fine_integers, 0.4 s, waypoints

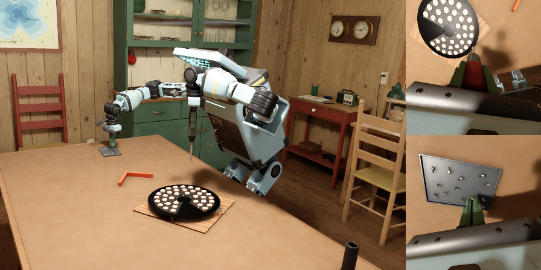R 536 -468 33, 1 0 -100, 27 -96 0, 2. L 426 203 314, 0 0 -100, -50 -87 0, 32. Base. Camera 1226 1461 719, -54 -79 -29, -84 55 6
53612,-46796,3332,-31098,-4310,-153,156,42620,20273,31448,-30330,8123,48,3200,0,0,0

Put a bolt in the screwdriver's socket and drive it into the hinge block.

53574,-46760,3819,-31093,-4318,-123,0,42601,20145,31554,-30331,8123,45,0,-1,1,0
